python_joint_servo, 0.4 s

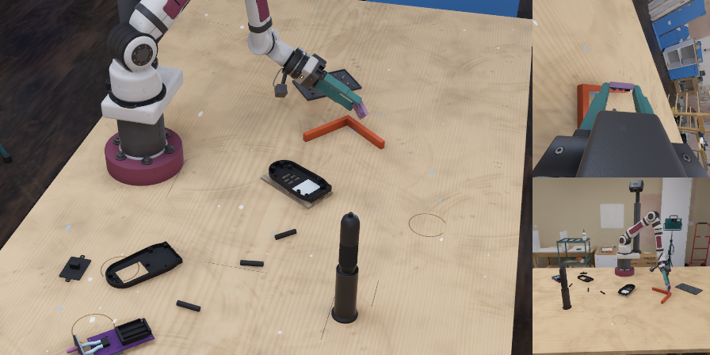R joints -50 47 122 73 -62 -52, 415 239 78, 86 -2 -52, 43 -54 73, 38. Camera 686 -1460 1160, -21 77 -60, 96 26 -1
arm.servo_j([-0.868, 0.821, 2.138, 1.281, -1.079, -0.899])
arm.gripper.move(0.038)

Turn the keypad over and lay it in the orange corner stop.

arm.servo_j([-0.895, 0.834, 2.116, 1.497, -1.103, -0.544])
arm.gripper.move(0.034)
